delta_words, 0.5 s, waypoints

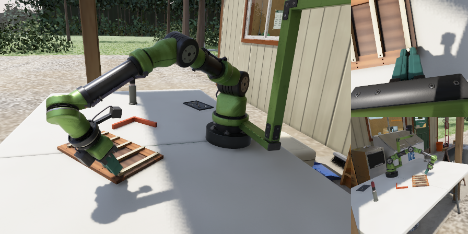R -154 341 568, 33 85 41, 78 0 -62, 6. Camera 382, 1 33 94, 100 -2 0

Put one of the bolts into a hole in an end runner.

R left 2 down 3 tipaway 2 cw 1 tipright 2 close 6
